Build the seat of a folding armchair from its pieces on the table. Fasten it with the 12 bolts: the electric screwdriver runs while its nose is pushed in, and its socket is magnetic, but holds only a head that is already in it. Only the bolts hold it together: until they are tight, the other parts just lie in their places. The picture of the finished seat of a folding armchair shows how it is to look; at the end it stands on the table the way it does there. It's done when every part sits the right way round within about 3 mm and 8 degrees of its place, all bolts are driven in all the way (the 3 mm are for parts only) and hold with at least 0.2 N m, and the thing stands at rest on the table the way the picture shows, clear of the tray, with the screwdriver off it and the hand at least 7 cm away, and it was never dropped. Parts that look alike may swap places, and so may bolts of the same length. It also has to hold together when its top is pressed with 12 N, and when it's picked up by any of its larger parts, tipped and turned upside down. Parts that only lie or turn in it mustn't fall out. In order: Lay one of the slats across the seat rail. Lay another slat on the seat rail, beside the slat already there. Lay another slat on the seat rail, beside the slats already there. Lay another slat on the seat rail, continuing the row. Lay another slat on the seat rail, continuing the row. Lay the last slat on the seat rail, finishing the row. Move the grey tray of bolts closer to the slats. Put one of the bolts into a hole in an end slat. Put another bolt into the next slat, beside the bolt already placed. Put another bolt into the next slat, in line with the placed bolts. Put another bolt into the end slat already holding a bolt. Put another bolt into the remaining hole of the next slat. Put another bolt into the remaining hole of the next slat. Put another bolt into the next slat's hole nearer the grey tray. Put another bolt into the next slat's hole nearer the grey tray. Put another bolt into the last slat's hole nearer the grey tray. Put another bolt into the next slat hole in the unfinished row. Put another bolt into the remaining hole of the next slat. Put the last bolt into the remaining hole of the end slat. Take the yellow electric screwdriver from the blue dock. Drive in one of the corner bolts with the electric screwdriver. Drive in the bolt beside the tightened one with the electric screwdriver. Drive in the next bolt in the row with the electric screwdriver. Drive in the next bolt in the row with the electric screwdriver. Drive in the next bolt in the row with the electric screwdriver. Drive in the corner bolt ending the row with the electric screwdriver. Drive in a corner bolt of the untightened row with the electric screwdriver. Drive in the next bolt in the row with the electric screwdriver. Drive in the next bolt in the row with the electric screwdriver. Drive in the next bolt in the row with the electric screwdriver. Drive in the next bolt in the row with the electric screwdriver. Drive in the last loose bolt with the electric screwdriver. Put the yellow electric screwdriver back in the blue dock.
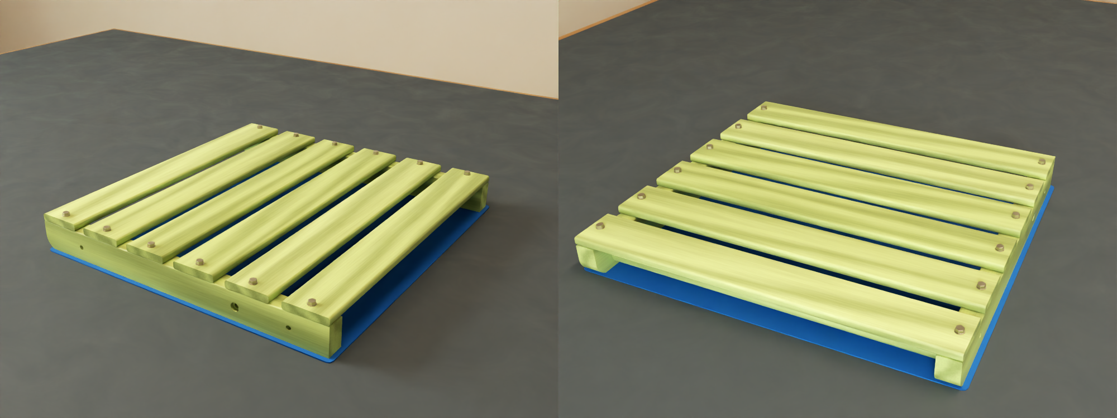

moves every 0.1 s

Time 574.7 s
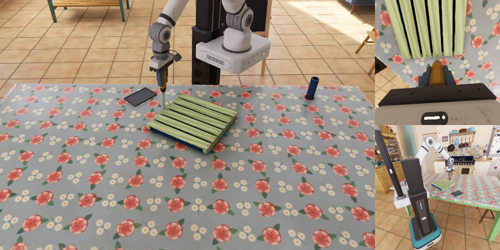C540 R474681539499600500448500415028e526568595

R500506501
R500506500
R500507500
hold
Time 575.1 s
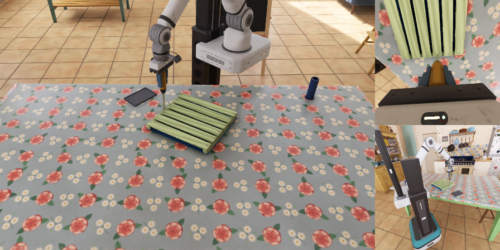C540 R474683539499600500448500415028e525569594

hold
R501505501
hold
hold
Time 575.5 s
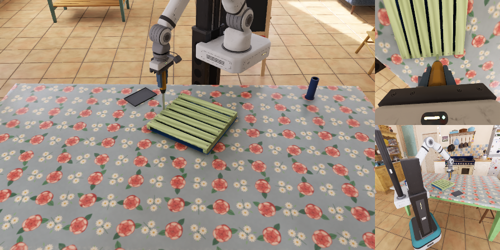C540 R474683539499600501448500415028e525569594

R501505499
R501506500
hold
hold
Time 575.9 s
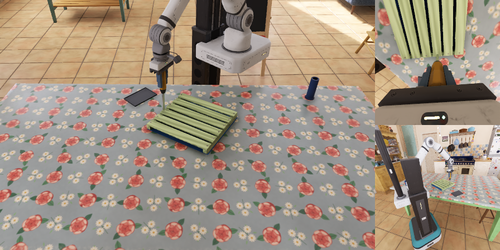C540 R474683539499600501448500415028e525569594

hold
hold
R501505500
R501505500
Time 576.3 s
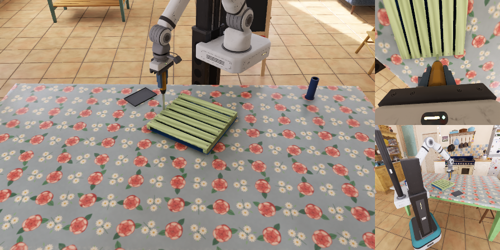C540 R474683540499600501448500415028e525569594

hold
R500506499
hold
hold
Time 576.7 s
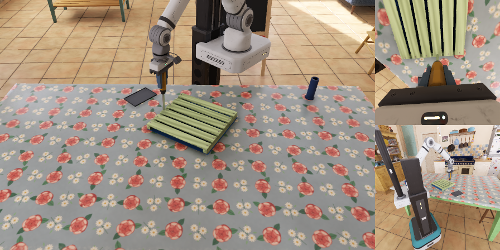C540 R474684539499600501448500415028e525569593

R501505500
R501506500
hold
hold
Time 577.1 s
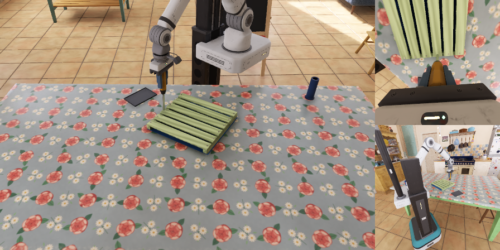C540 R474684540499600501448500415028e525569593

hold
hold
hold
R501506500
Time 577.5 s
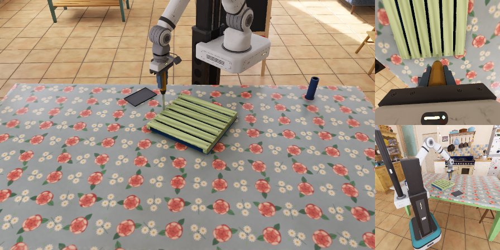C540 R474684540499600501448500415028e525569593

hold
hold
hold
R501506499
